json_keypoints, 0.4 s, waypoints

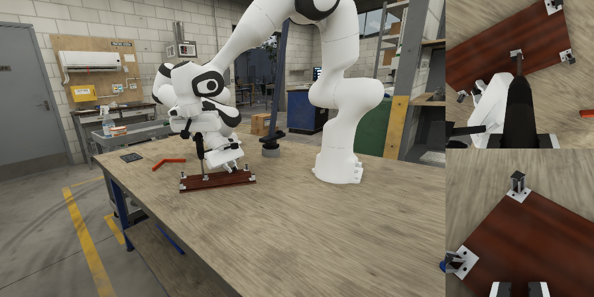R 322 26 791, 0 70 -72, 100 0 0, 14. L 457 -19 958, -22 -10 -97, 51 -86 -2, 28. Camera 923 667 1168, -62 -72 -30, -74 67 -7
{"right": {"points": [322.4, -57.5, 876.7, 305.4, 26.2, 790.8, 339.5, 26.3, 790.9]}, "left": {"points": [483.2, -6.7, 1074.6, 469.5, -39.8, 957.6, 444.8, 1.6, 958.7]}}

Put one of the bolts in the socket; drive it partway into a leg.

{"right": {"points": [323.1, -57.5, 873.6, 305.7, 26.3, 787.8, 339.7, 26.3, 787.6]}, "left": {"points": [482.5, -6.2, 1080.8, 462.2, -27.8, 964.0, 452.1, -10.5, 964.3]}}
